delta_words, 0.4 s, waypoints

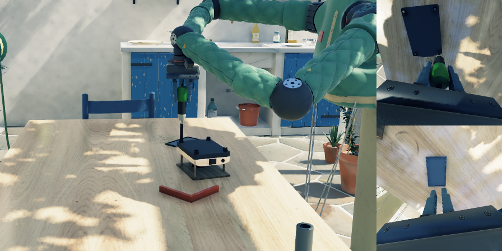R -8 381 2149, -1 100 -1, -90 0 43, 13. L -16 350 1835, 0 100 -2, -100 -1 -4, 36. Camera 593, 0 24 97, 100 -2 0

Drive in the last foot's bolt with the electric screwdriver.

R right 0 L up 6 tipaway 0 close 36
